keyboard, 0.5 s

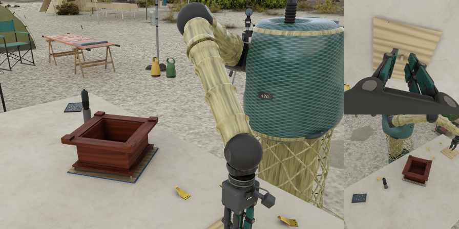R 164 588 654, 1 100 1, -80 1 -60, 28. Base. Camera 661, 0 37 93, 100 1 0

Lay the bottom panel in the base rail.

> a4 f24 s7 q4
